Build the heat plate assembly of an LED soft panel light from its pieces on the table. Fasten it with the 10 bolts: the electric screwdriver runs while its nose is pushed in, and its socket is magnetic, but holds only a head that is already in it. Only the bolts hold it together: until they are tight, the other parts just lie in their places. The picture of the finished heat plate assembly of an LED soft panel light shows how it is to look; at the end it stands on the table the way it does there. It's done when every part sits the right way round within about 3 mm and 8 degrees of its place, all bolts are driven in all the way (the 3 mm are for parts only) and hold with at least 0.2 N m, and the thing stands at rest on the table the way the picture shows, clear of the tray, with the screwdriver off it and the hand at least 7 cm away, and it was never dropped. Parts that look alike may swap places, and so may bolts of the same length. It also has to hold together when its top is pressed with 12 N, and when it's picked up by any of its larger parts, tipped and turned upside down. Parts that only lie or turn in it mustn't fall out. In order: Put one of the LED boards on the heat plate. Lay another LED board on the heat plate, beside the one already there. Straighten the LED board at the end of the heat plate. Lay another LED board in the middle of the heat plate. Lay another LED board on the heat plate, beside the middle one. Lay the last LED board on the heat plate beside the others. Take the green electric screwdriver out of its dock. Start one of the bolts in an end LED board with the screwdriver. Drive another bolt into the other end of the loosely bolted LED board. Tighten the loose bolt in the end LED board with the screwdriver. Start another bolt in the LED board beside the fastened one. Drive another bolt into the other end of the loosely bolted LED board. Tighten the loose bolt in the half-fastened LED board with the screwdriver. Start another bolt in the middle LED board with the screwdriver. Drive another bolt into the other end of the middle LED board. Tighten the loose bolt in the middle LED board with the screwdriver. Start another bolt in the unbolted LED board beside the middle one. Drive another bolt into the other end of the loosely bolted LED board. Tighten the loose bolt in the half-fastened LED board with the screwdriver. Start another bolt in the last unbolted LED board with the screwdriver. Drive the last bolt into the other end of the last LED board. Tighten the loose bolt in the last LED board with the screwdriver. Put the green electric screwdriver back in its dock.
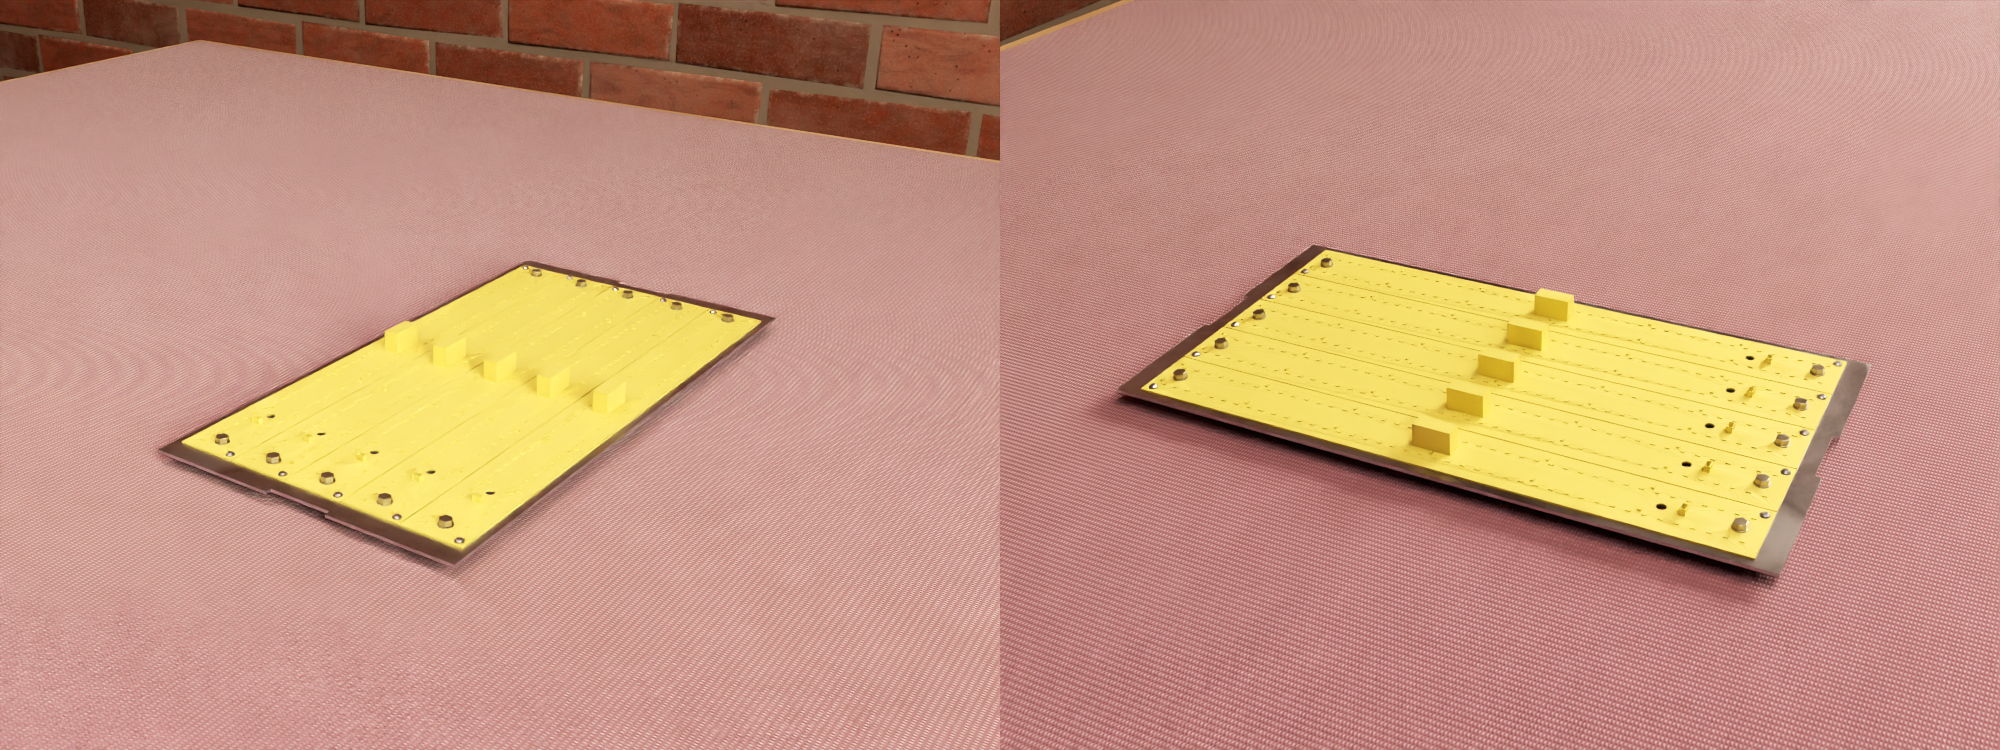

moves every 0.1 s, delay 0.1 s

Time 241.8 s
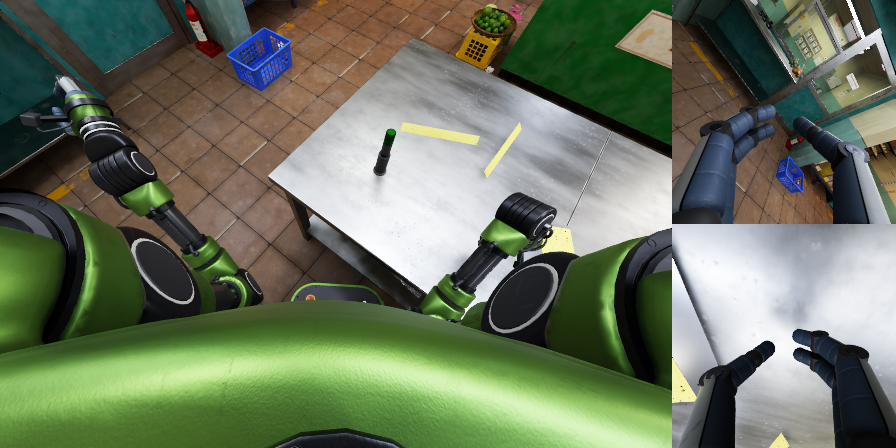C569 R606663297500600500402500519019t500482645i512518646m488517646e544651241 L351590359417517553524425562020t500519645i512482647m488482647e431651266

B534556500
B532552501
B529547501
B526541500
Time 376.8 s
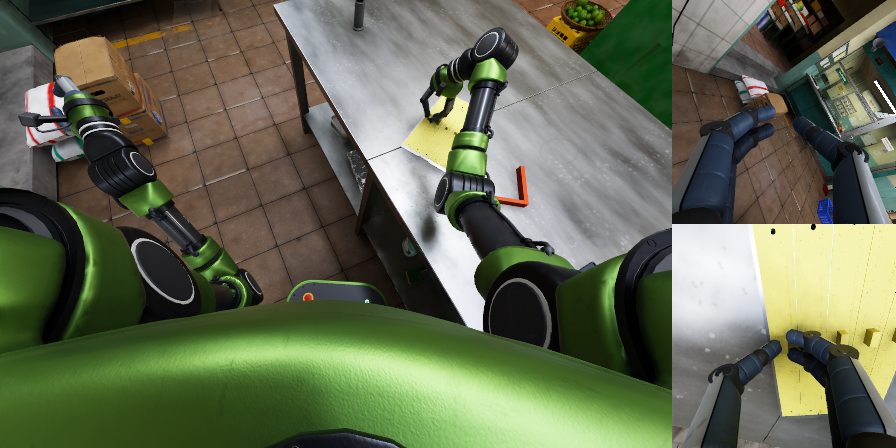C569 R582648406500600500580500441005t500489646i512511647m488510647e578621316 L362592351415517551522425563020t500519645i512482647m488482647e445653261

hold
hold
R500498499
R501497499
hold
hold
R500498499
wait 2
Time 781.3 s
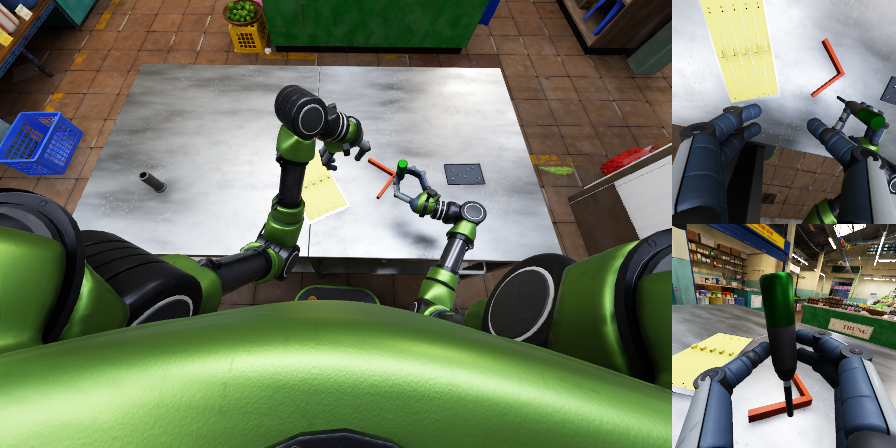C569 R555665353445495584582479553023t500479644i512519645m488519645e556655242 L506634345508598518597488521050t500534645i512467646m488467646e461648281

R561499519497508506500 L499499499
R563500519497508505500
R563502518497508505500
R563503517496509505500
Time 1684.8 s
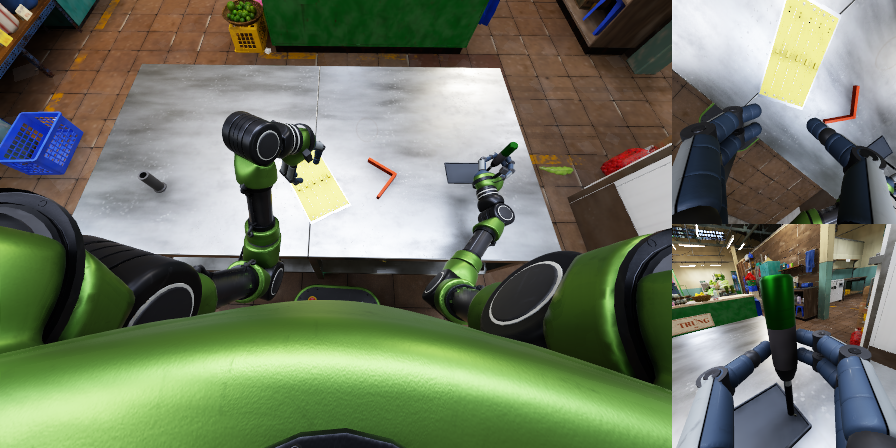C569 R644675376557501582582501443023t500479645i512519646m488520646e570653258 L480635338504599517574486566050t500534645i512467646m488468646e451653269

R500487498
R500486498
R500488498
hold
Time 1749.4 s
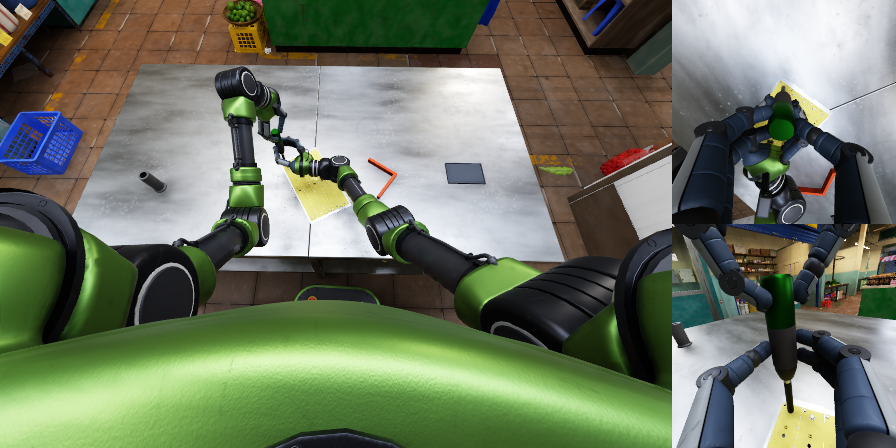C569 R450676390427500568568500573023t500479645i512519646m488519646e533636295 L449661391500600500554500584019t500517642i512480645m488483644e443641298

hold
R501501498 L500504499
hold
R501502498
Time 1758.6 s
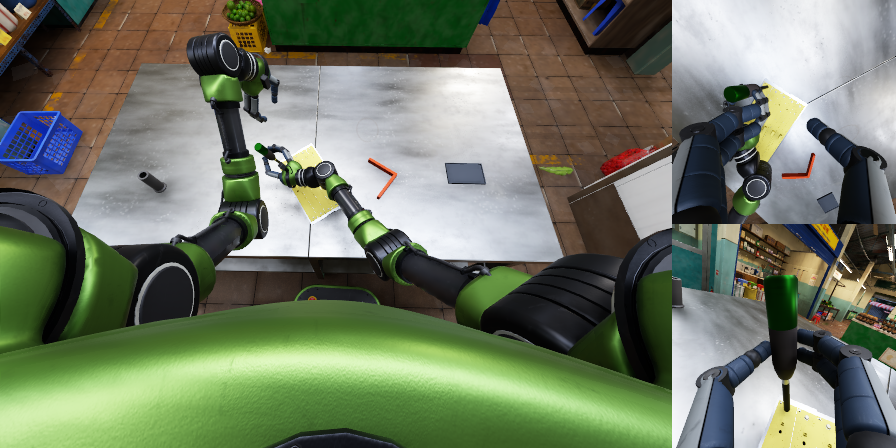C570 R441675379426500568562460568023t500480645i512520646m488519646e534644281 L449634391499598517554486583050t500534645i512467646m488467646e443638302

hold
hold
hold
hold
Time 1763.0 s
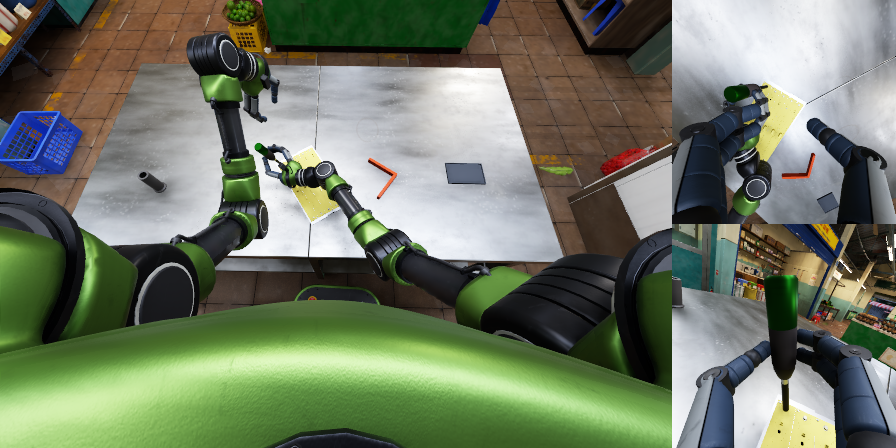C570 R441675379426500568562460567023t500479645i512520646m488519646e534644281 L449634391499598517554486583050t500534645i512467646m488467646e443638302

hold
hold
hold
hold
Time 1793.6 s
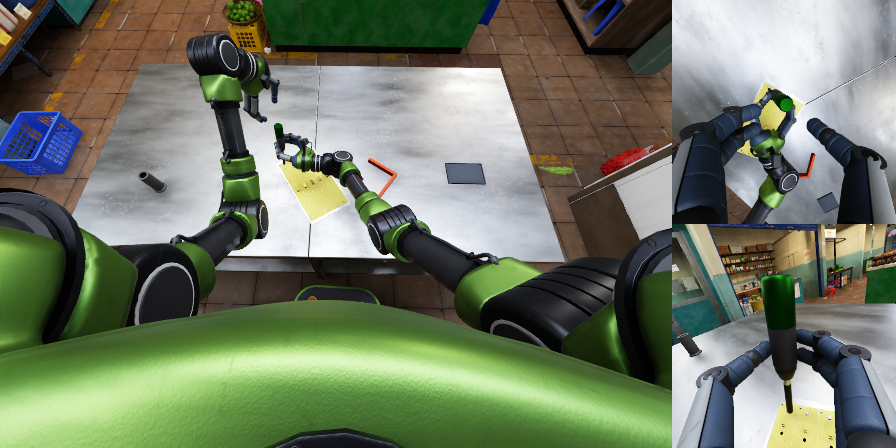C570 R451673391425505566566513574023t500479645i512520646m488519646e534636295 L449634391499598517554486583050t500534645i512467646m488467646e443638302

R506496501
R505496501
hold
R502498499
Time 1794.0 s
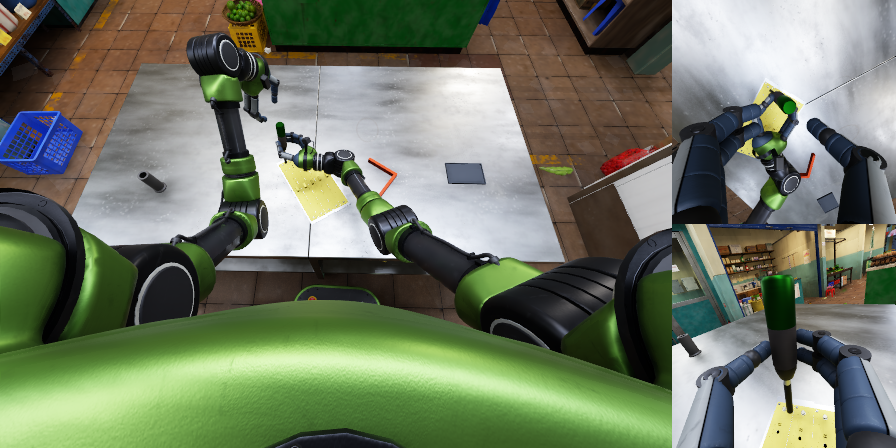C570 R453672392425505566566513574023t500479645i512520646m488519646e535636294 L449634391499598517554486583050t500534645i512467646m488467646e443638302

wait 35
Rt500521491
hold
hold
hold
hold
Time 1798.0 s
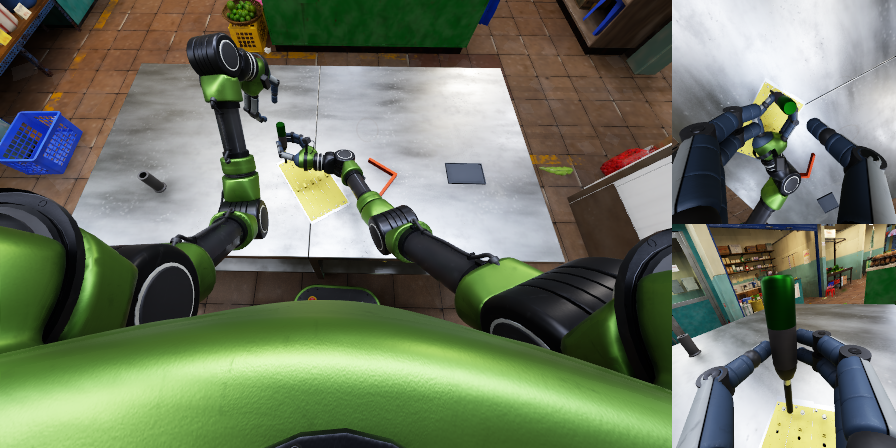C570 R453672392425505566566513574023t500480645i512520646m488519646e535636294 L449634391499598517554486583050t500534645i512467646m488467646e443638302

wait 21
Rt500521492
R502492497 L504499493
R504483494501499500500 L510499483500502500500
R509477483502496501500 L519499470500504500500
R517478469503493501500 L526497458500506500500
R523481457504490502500 L531497449500507500500
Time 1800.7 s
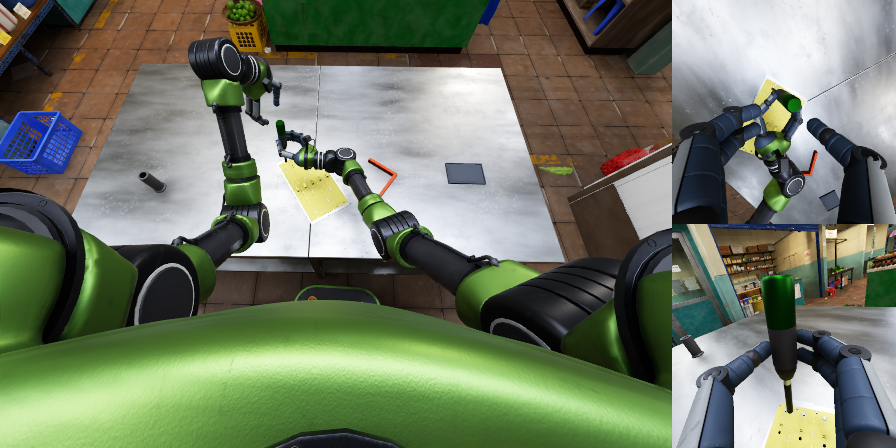C570 R454668390425504565565513575023t500480645i512520646m488519646e537639290 L451634387499598518556486582050t500534645i512467646m488467646e444640299

R527483449504488502500 L533498444500508500500
R527485445505486501500 L534500441500508500500
R527488443505486501500 L534501440499508499500
R527493441505485500500 L534501441499508499500
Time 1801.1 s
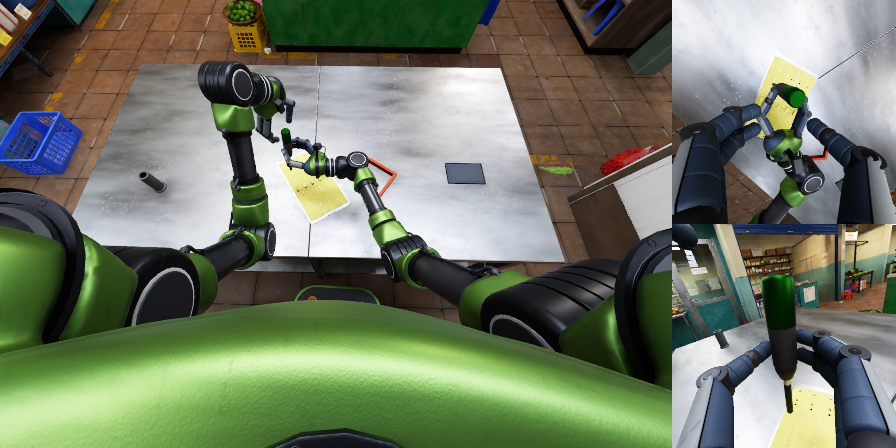C570 R462662375417501555555510583023t500480645i512520646m488519646e544647278 L462634369501598518563485577050t500534645i512467646m488467646e448646289

R528499441504485500500 L534500442499508499500
R528504441504485499500 L532499446499507500500
R527507441504486498500 L528499452499506500500
R524508444504486498500 L523499460499506500500
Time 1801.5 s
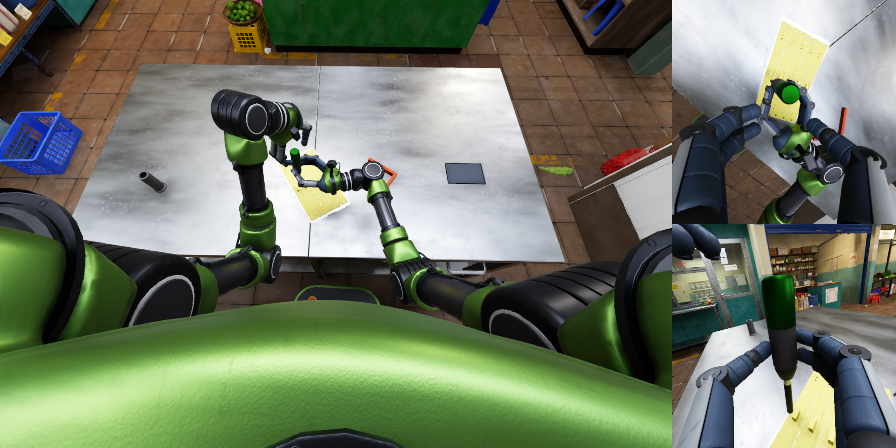C570 R471661355409499541541506591023t500479645i512520646m488519646e550652265 L473634350503598518569485571050t500534645i512467646m488467646e451651277

R522509449503487498500 L518500467499505499500
R518511457503489498500 L512500476
R515514464502491498500
R510515475502494498500
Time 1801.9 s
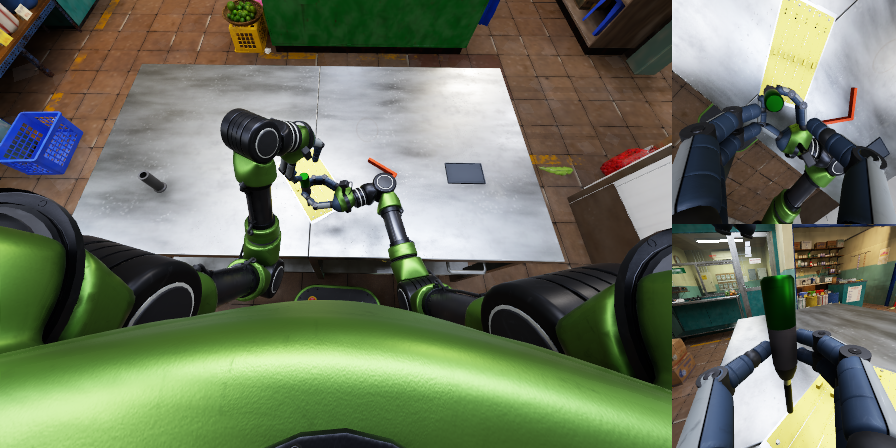C569 R479665337404500527527501596023t500479645i512520646m488519646e553655255 L480634338504598517573485567050t500534645i512467646m488467646e452653270

R506517486
R502513496
hold
hold
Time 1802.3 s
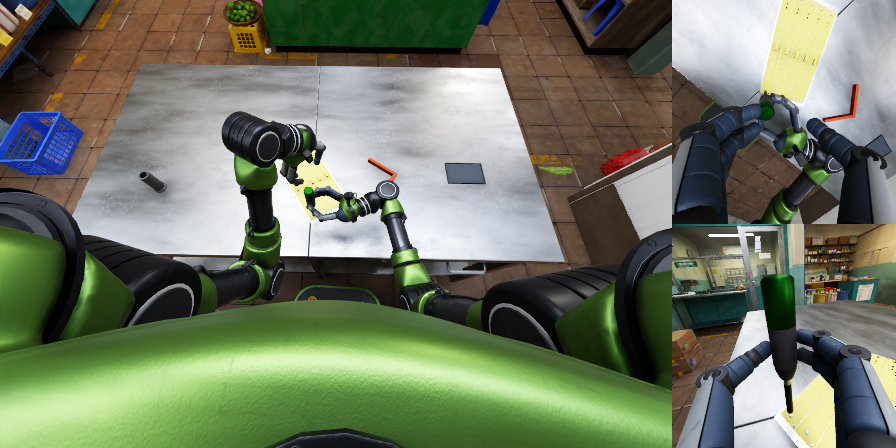C569 R482670331402502522522499598023t500479645i512520646m488519646e554655252 L481634337505598517573485566050t500534645i512467646m488467646e452653270

R500500499
hold
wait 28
R500500499
R499503500
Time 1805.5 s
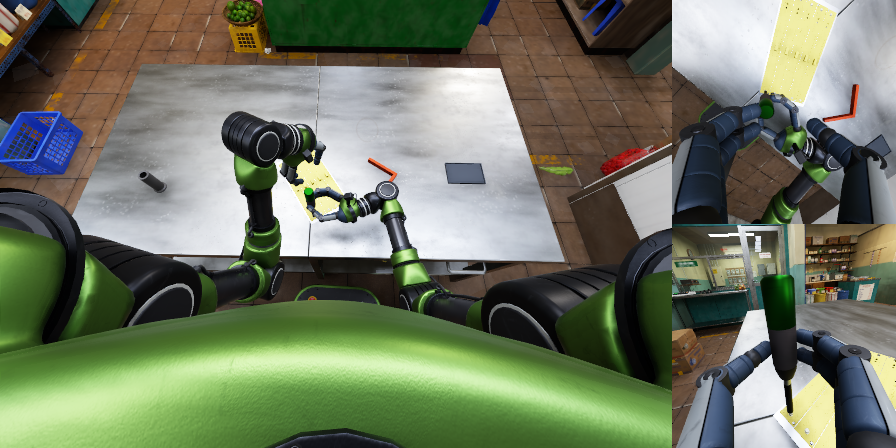C569 R481671331402502522522499598023t500479645i512520646m488519646e554655252 L481634337505598517573485566050t500534645i512467646m488467646e452653269

R498504500
R498503500
R499501500
R500501499
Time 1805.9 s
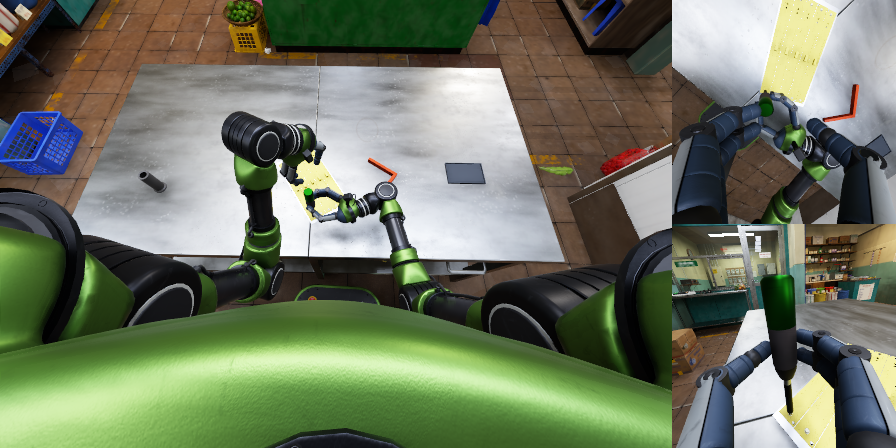C569 R481672332402502522522499598023t500479645i512520646m488519646e554655253 L481634337505598517573485566050t500534645i512467646m488467646e452653269

R500501499
R500501499
R500501499
hold
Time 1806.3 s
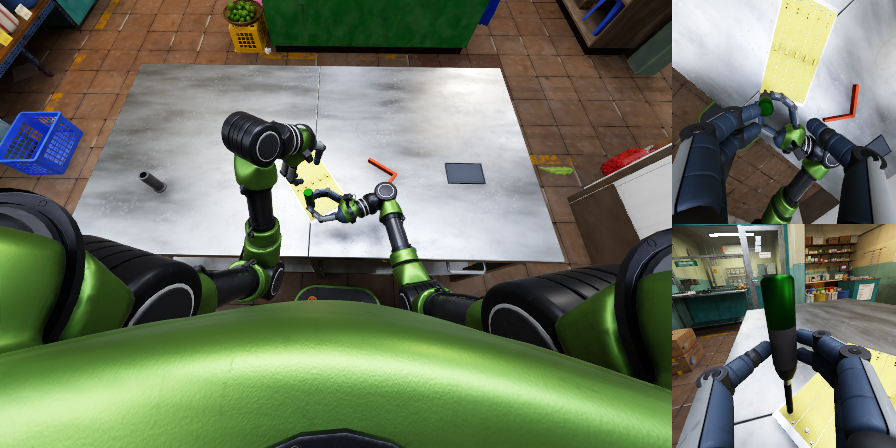C569 R481673332402502522522499598023t500479645i512520646m488519646e554655253 L481634337505598517573485566050t500534645i512467646m488467646e452653269

R500501499
R500502500m500483494
hold
hold
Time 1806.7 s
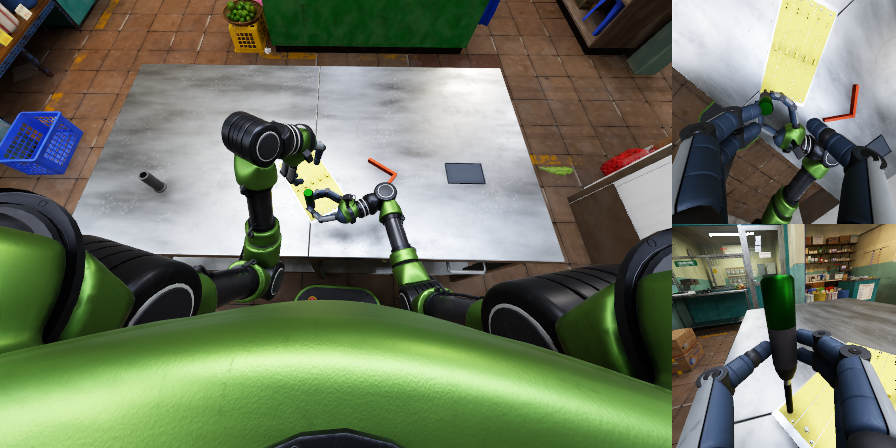C569 R481674332402502522522499598023t500479645i512520646m488519646e554655253 L481634337505598517573485566050t500534645i512467646m488467646e452653269

R500500499
hold
hold
hold
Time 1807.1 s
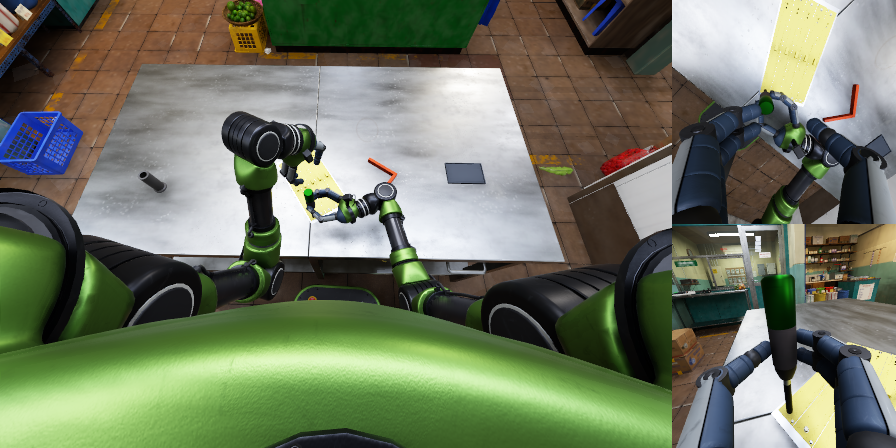C569 R481674332402502522522499598023t500479645i512520646m488519646e554655254 L481634337505598517573485566050t500534645i512467646m488467646e452653270

hold
hold
hold
hold
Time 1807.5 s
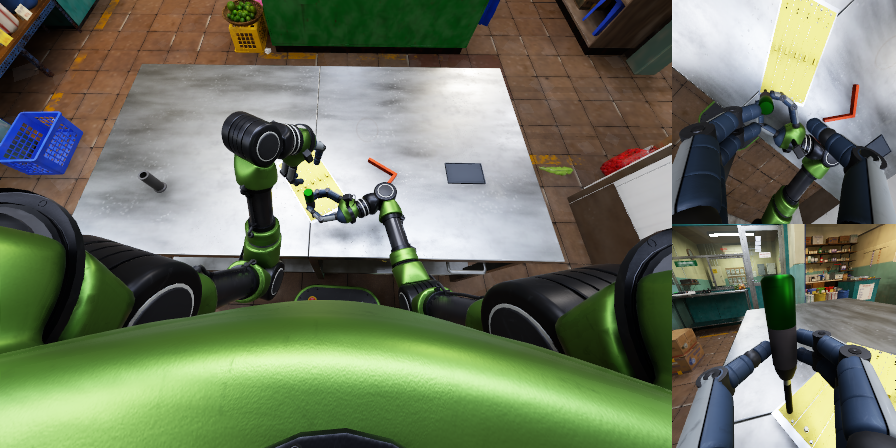C569 R481674332402502522522499598023t500479645i512520646m488519646e554655254 L481634337505598517573485566050t500534645i512467646m488467646e452653270

Rm500483493
hold
hold
hold
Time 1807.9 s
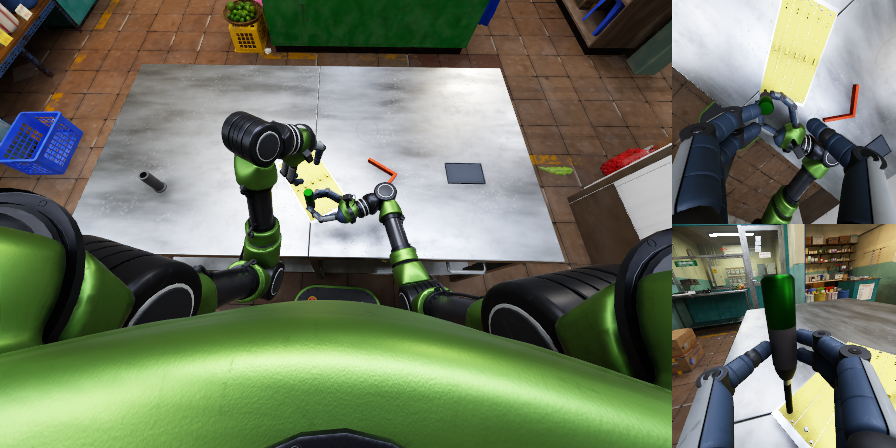C569 R481674332402502522522499598023t500479645i512520646m488519646e554655254 L481634337505598517573485566050t500534645i512467646m488467646e452653270

hold
hold
hold
hold
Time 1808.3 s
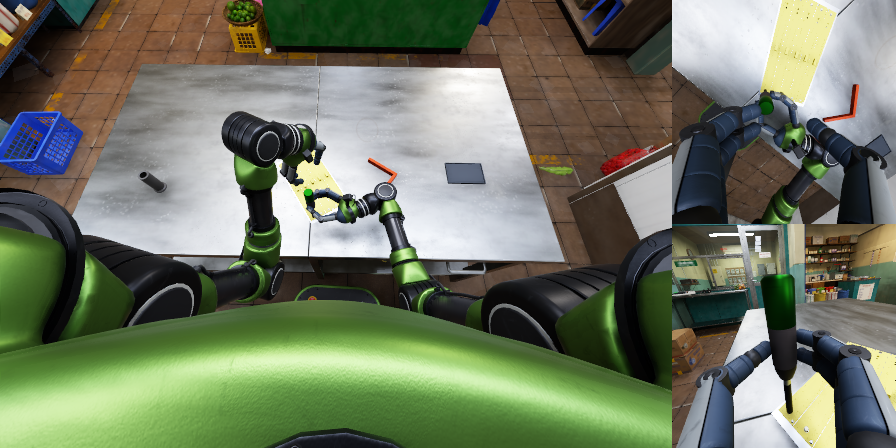C569 R481674332402502522522499598023t500479645i512520646m488519646e554655254 L481634337505598517573485566050t500534645i512467646m488467646e452653270

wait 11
L500505498499500501500
L500513496496500502500
L499524493492500503500
L497533489489500503500
L496538488489500503500
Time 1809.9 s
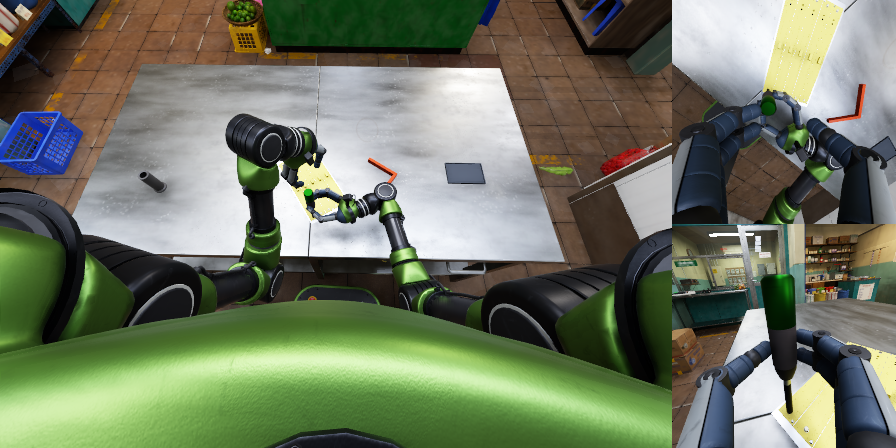C569 R481674332402502522522499598023t500479645i512520646m488519646e554655254 L480638336503599513574489567050t500534645i512467646m488467646e451653268

L497540490491500502500
L498537493494500502500
L499533496
L500526498
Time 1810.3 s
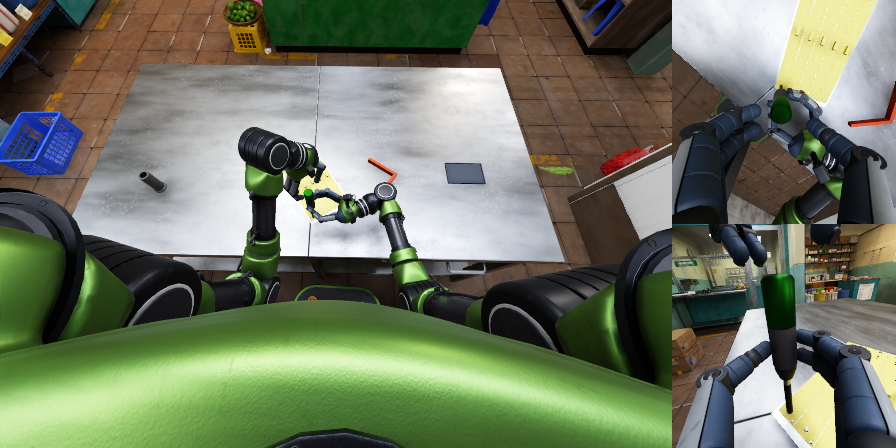C569 R481674332402502522522499598023t500479645i512520646m488519646e554655254 L479649333500600502574499568050t500534645i512467646m488467646e449655260

L501520500
L501513500
hold
hold
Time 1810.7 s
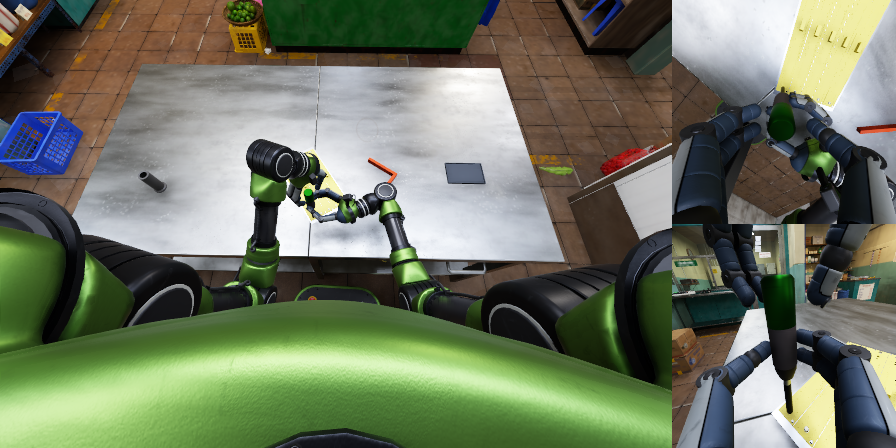C569 R481674332402502522522499598023t500479645i512520646m488519646e554655254 L480659333499600500574500568050t500534645i512467646m488467646e448655255

Lm500501500
Lt500497500i500502500m500502500
Lt500486497i500511498m500511498
Lt500474492i500520495m500520495
Lt500470489i500524494m500524493
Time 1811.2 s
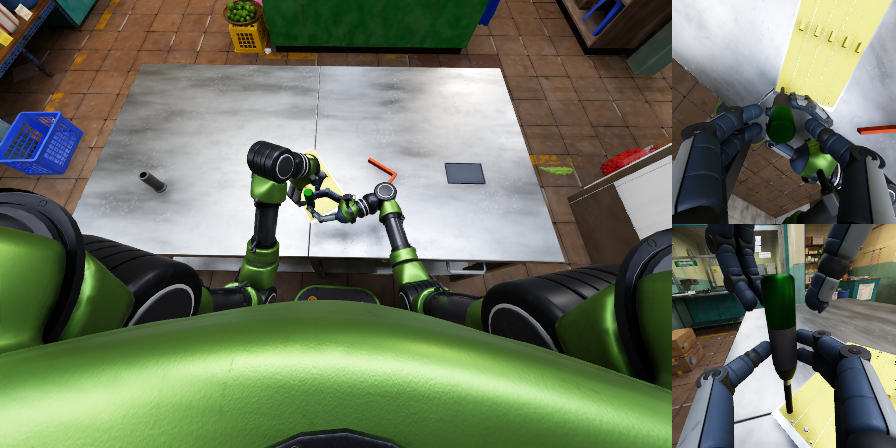C569 R481674332402502522522499598023t500479645i512520646m488519646e554655254 L480659333499600500574500568042t500529644i512470646m488470646e448655255

Lt500482494i500516496m500517496
Lt500479490i500519494m500520493
Lt500479490
Lt500476489i500521493m500522492
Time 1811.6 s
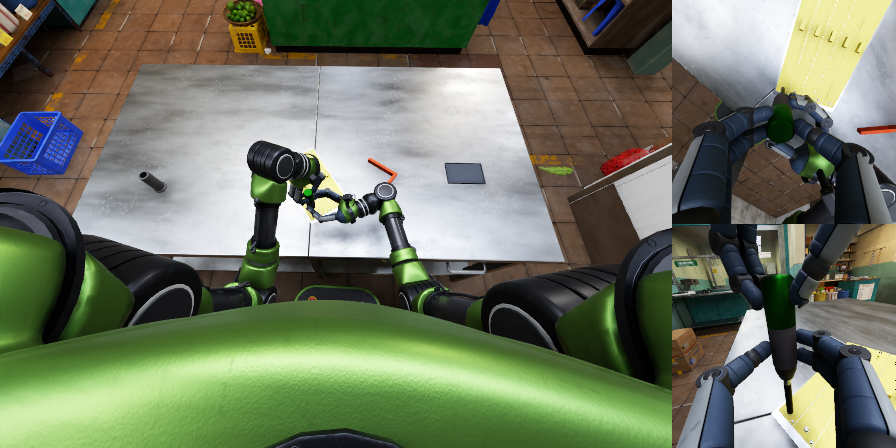C569 R481674332402502522522499598023t500479645i512520646m488519646e554655254 L480659333499600500574500568020t500517642i512480644m488480644e448655255

hold
hold
hold
hold
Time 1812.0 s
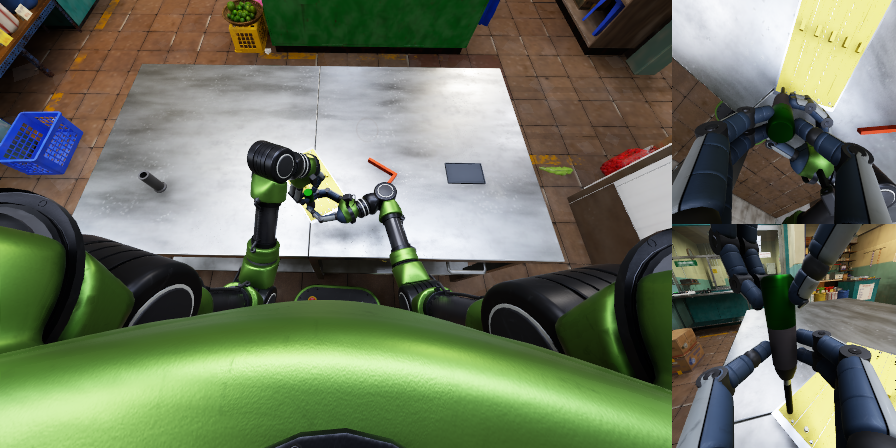C569 R481674332402502522522499598023t500479645i512520646m488519646e554655254 L480659333499600500574500568020t500517642i512481645m488481645e448655255

hold
hold
R500501499 L500501499
R500503499 L500503500
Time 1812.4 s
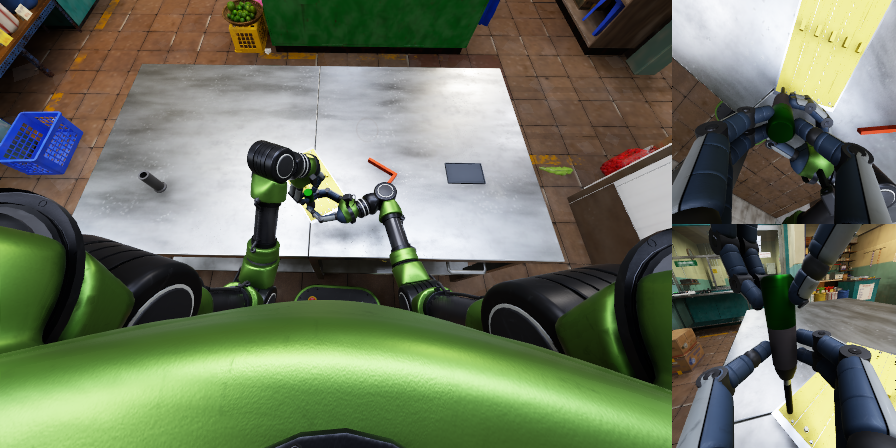C569 R481674332402502522522499598023t500479645i512520646m488519646e554655254 L480659333499600500574501568020t500517642i512481645m488481645e448655255

R500505499 L500505500
R500506499 L500506500
R500505498m500483494 L500505500
R499504498 L500504500
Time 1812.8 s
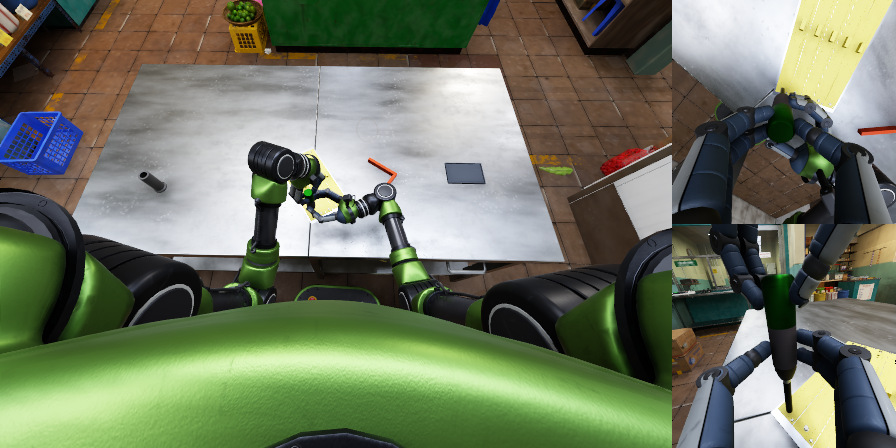C569 R481675332402502522522499598023t500479645i512520646m488519646e554655254 L480660333499600500574500568020t500517642i512481645m488481645e447655254

hold
R500502499 L500502500i500521492
hold
R500502499 L499503500
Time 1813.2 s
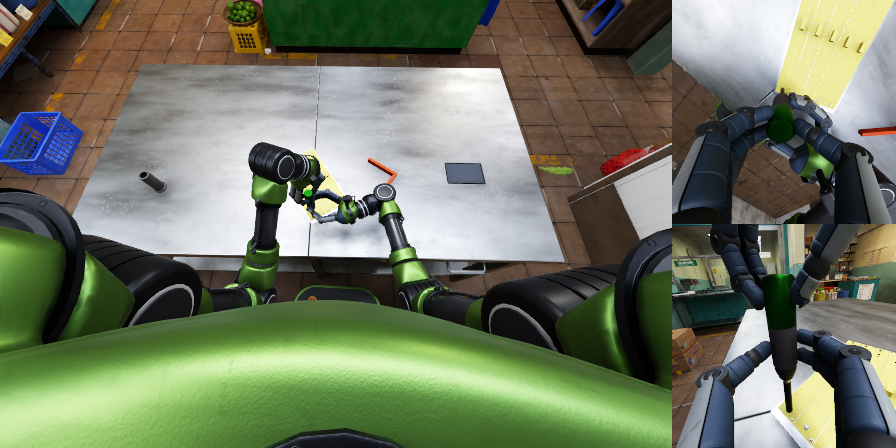C569 R481676332402501522522499598023t500480645i512520646m488520646e554655255 L480661333499600500574501568019t500517642i512481645m488481645e447655254

hold
R500502499
L500503499
hold
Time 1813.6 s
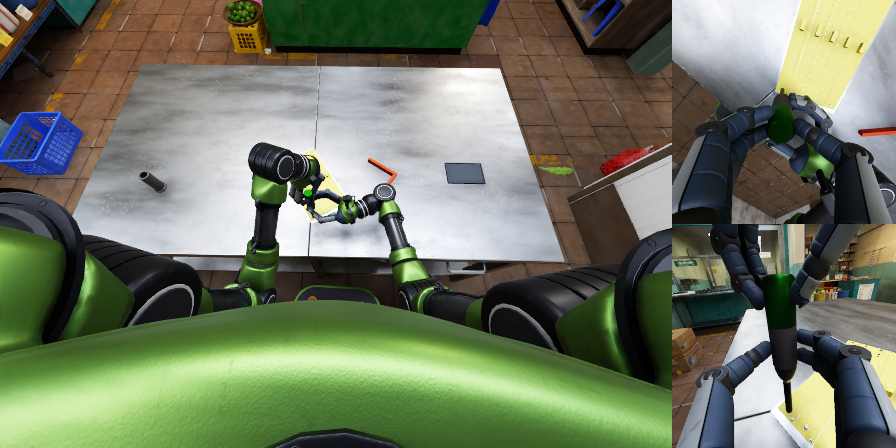C569 R481676332402501522522499598023t500480645i512520646m488519646e554655255 L479661333499600500574500568019t500517642i512481645m488481645e447655254

hold
hold
hold
Rm500483493
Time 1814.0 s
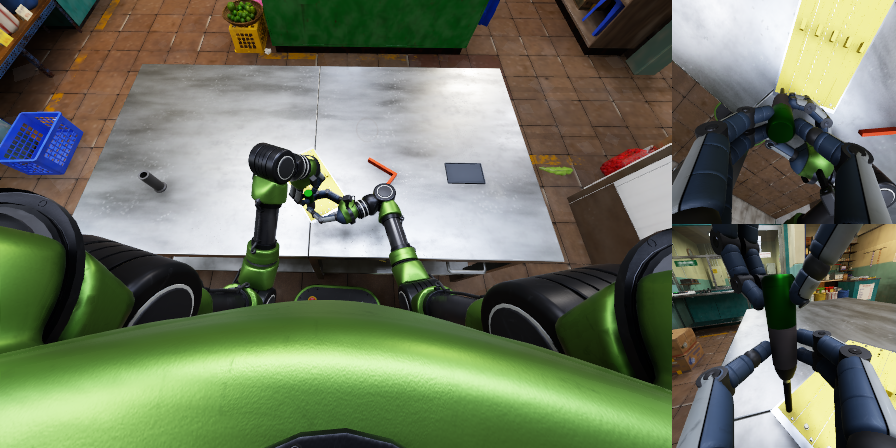C569 R481676332402502522522499598023t500480645i512520646m488520646e554655255 L479661333499600500574500568019t500517642i512481645m488481645e447655254

hold
Rt500520492
hold
hold
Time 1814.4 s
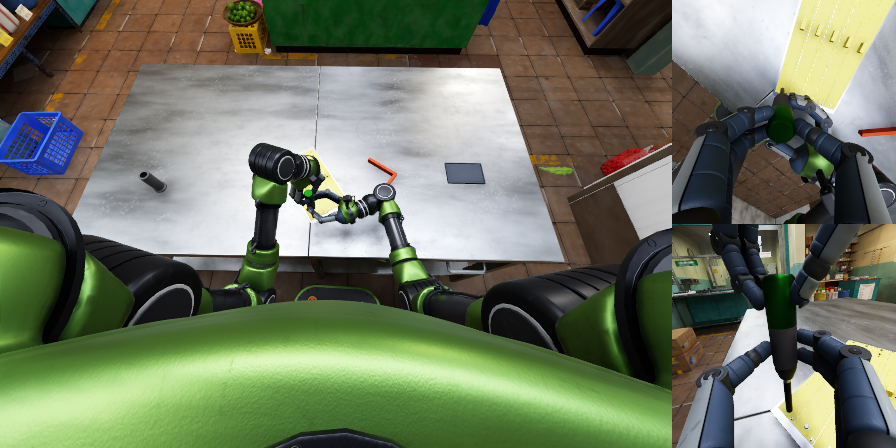C569 R481676332402501522522499598023t500480645i512520646m488520646e554655255 L479661333499600500574500568019t500517642i512481645m488481645e447655254

L500501499
R501499499 L500499499
R501498499 L500498500
R501497499 L500497500
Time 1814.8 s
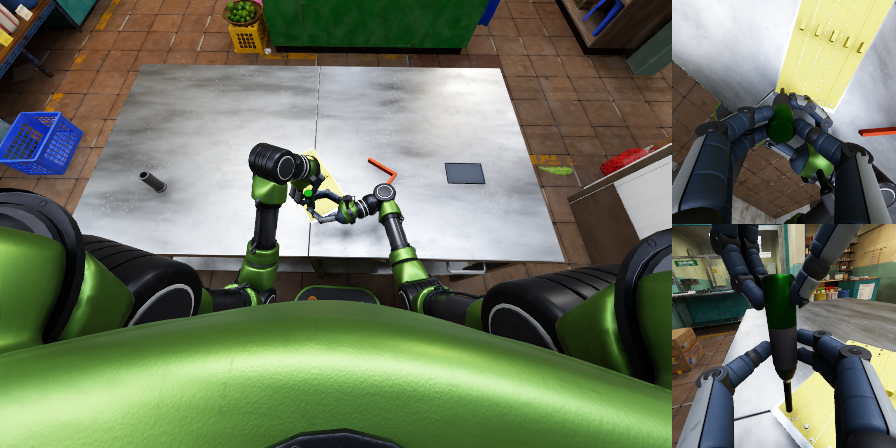C569 R481676332402501522522499598023t500480645i512520646m488520646e554655255 L479661333499600500574500568019t500517642i512481645m488481645e447655254

R500497499 Lt500487495i500511496m500511496
Lt500500499i500501500m500501500
Lt500501500i500499500m500499500
Lt500502500i500498500m500498500
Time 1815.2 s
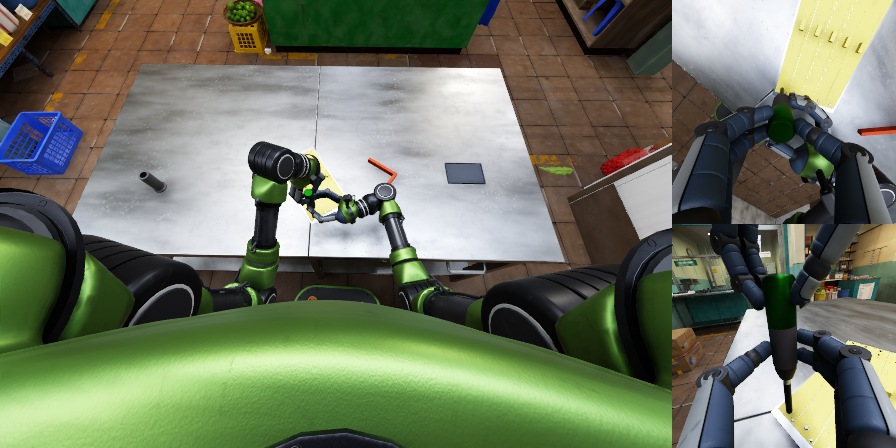C569 R481675332402502522522499598023t500480645i512520646m488520646e554655254 L480660333499600500574500568022t500519642i512480645m488480645e448655254

Lt500503500i500497500m500497500
Lt500506501i500494500m500494500
Lt500508502i500493501m500493501
Lt500506502
Lt500504502i500497501m500497501
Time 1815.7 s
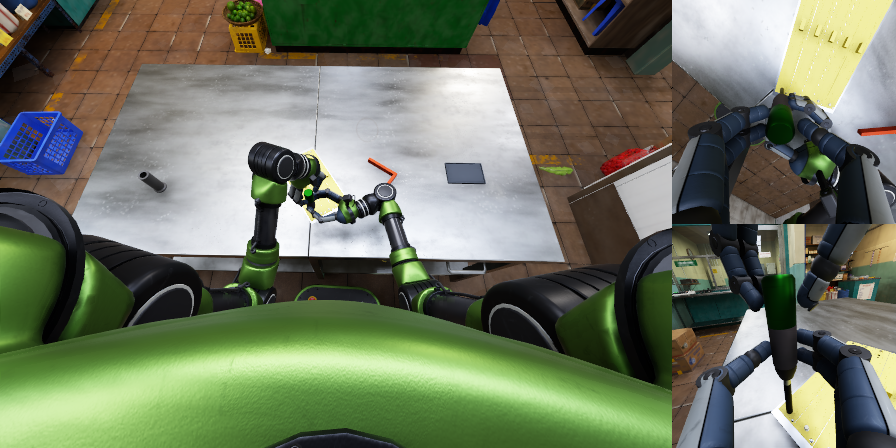C569 R481675332402502522522499598023t500480645i512520646m488520646e554655254 L480661333499600500574500568034t500525643i512474645m488474645e447655254

Lt500503502
Lt500502501
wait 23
L500497499t500504500i500495500m500496500
L500487498
R501500501498500501500 L500475498501500499500
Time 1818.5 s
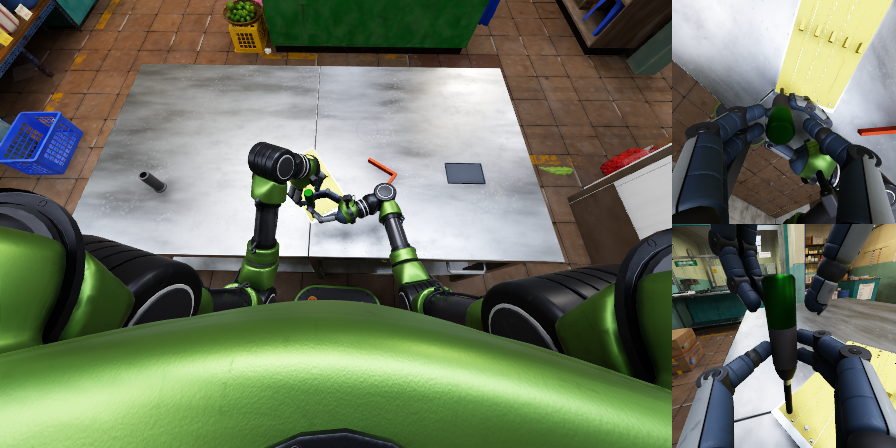C569 R481675332402502522522499598023t500480645i512520646m488520646e554655254 L480661333499600500574500568042t500530646i512471646m488471646e447655254

R502501507492500502500 L500461500503500499500
R504501515485500503500 L500453504506500498500
R505502520480500504500 L501452508509501497500
R505503522477500505500 L502457510510501497500
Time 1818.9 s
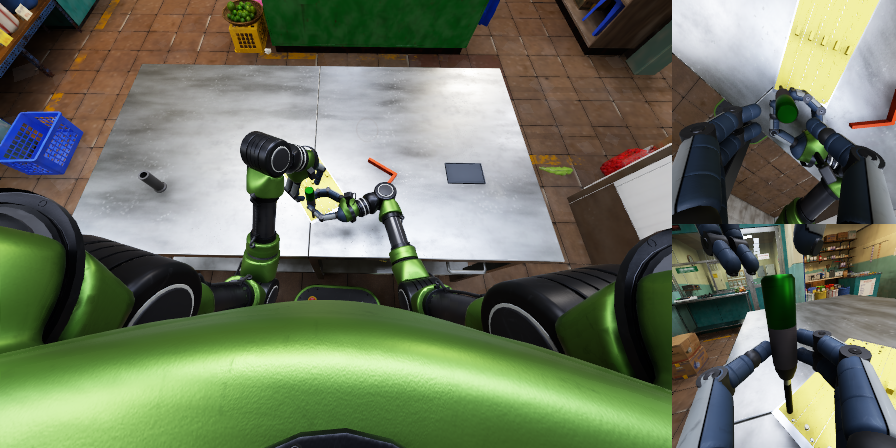C569 R481675334402501522522507597023t500480645i512520646m488520646e554654257 L480650334501600504574497568050t500534645i512467646m488467646e449655261

R504505522477500505500 L503464510510500497500
R504506521478500505500i500481493 L503471508508500498500
R504504514485500503500 L502482504505500498500
R503500508 L501491501
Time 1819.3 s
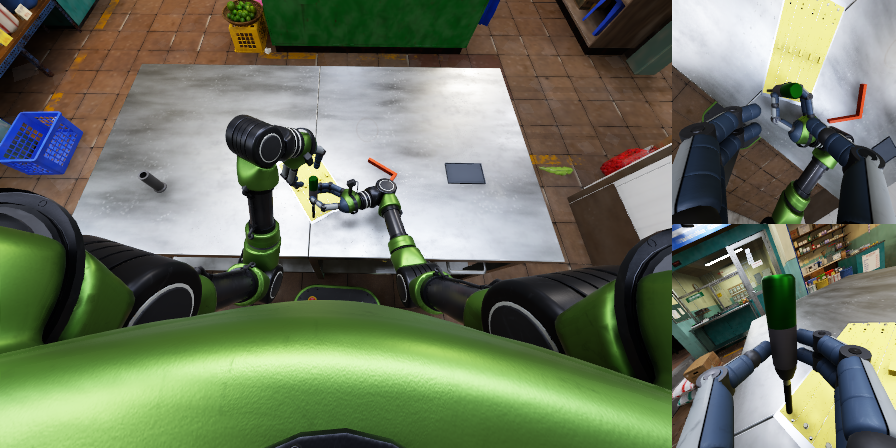C569 R483676342402501521520534592023t500480645i512520646m488520646e553652266 L480636337504599515574487566050t500534645i512467646m488467646e451653268

R502496504
R501493504
R501493503t500520493 L500499499
hold
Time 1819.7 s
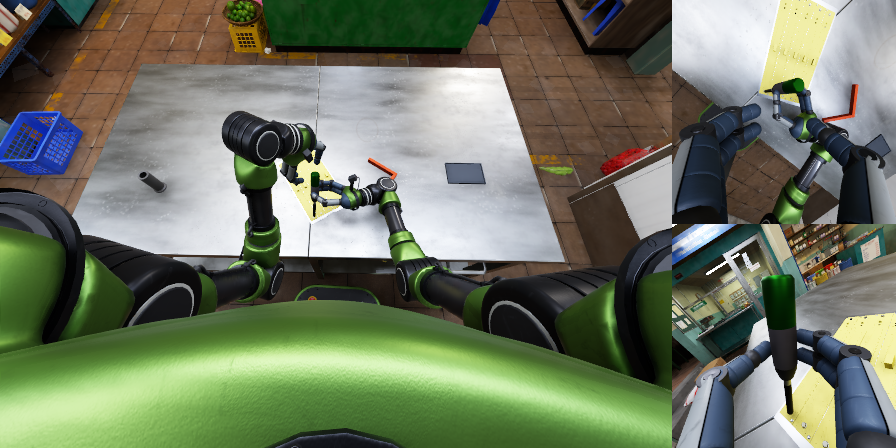C569 R484676344402502521520540589023t500480645i512520646m488520646e552652268 L481634338505598517574485566050t500534645i512467646m488467646e452653269

hold
hold
Rt500521492
hold
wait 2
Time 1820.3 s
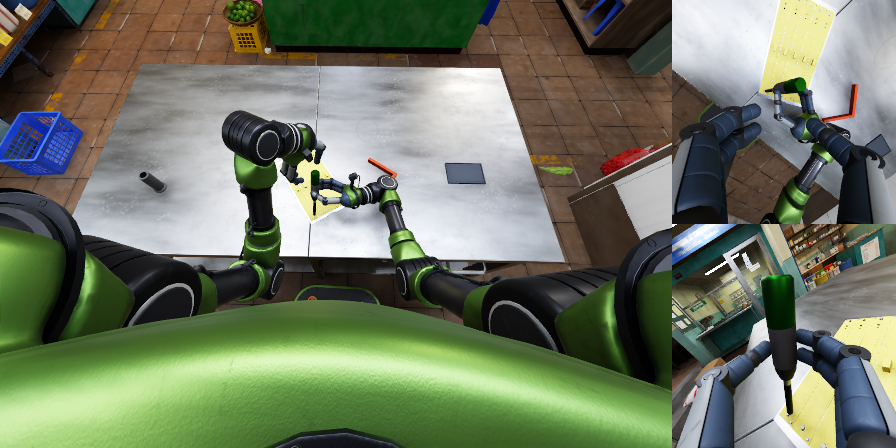C569 R484675345402502521520540589023t500479645i512520646m488519646e553652268 L481634338505598517574485566050t500534645i512467646m488467646e452653270

hold
hold
hold
hold
hold
hold
hold
hold
hold
hold
hold
hold
hold
hold
hold
hold
hold
hold
hold
hold
hold
Rm500484494
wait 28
Rt500521491
hold
hold
hold
hold
hold
hold
hold
hold
hold
hold
hold
hold
hold
hold
hold
hold
hold
hold
hold
hold
hold
hold
hold
Rm500484495
hold
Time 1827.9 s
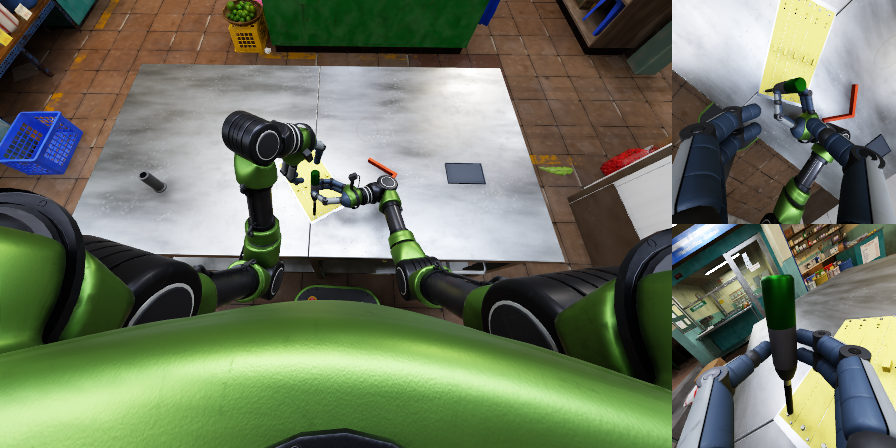C569 R484675345402502521520540589023t500480645i512520646m488520646e552652268 L481634338505598517574485566050t500534645i512467646m488467646e452653270

Ri500481492
Rt500520492m500483494
hold
hold
hold
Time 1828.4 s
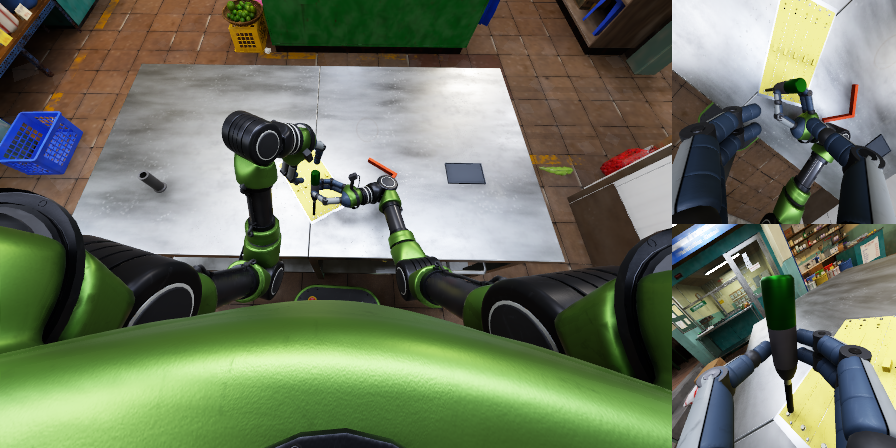C569 R484675345402502521520540589023t500480645i512520646m488520646e552652268 L481634338505598517574485566050t500534645i512467646m488467646e452653270

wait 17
L495498505503498500500
L489497514506495499500
L480495525510492499500
L472493533512490498500
R498491500 L465491538515488499500
